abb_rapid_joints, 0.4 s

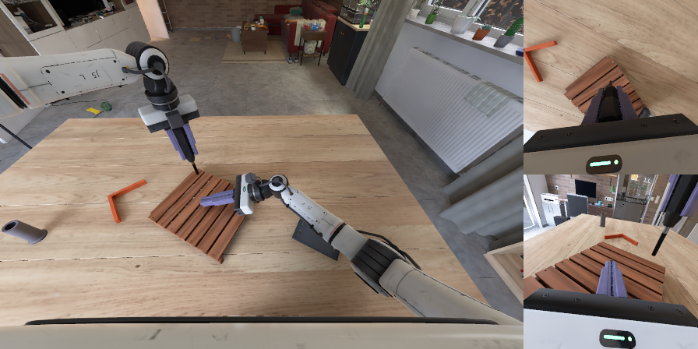R joints 33 3 -49 62 -82 52 -83, 459 191 62, -3 95 -30, 100 3 0, 2. L joints 99 35 -103 75 -81 84 73, 561 235 192, 1 0 -100, 57 -82 0, 29. Torso joints 373. Base. Head 0 50. Camera 147 0 577, 64 0 -77, 0 -100 0
T_ROB_R: MoveAbsJ [33.5,2.5,-48.5,62.1,-82.1,51.8,-82.9], vmax, fine, tool0;
T_ROB_R: g_MoveTo 1.8;
T_ROB_L: MoveAbsJ [99.4,35.2,-103.3,74.8,-81.1,84.2,72.9], vmax, fine, tool0;
T_ROB_L: g_MoveTo 29.2;
Set_torso [372.7];
Set_base [0.0,0.0,0.0];
Set_head [-0.1,50.0];

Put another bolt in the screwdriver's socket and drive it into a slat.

T_ROB_R: MoveAbsJ [30.4,0.1,-41.9,57.2,-72.6,56.6,-95.9], vmax, fine, tool0;
T_ROB_R: g_MoveTo 0.4;
T_ROB_L: MoveAbsJ [103.9,41.9,-101.8,96.2,-80.0,86.4,87.6], vmax, fine, tool0;
T_ROB_L: g_MoveTo 0.0;
Set_base [0.0,-0.1,0.0];
